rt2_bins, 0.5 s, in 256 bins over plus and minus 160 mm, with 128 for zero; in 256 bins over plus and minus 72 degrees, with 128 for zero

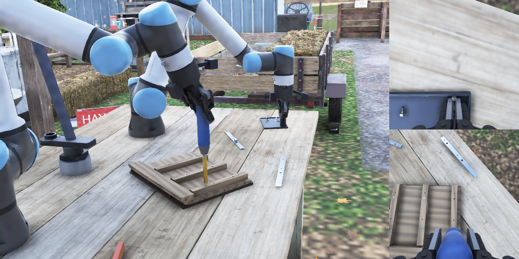R 471 -84 235, 26 33 -91, 81 -59 1, 32. L 586 587 28, 0 -1 -100, 29 -96 0, 2. Camera 804 -1100 524, -32 90 -30, 95 32 -5

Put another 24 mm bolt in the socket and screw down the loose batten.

0 128 127 129 128 128 128 189 128 128 128 128 128 128 254
